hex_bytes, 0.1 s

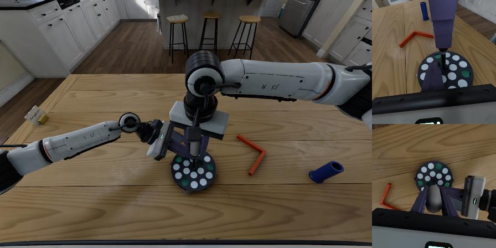R 29 392 223, 0 100 0, -94 0 34, 33. L 29 491 252, 81 57 -15, -18 0 -98, 0. Base. Head 0 50. Camera 547, 0 77 64, 100 0 0

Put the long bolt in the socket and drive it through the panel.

80380080D800800800FFF7EB80080F800800800F72800800800800800
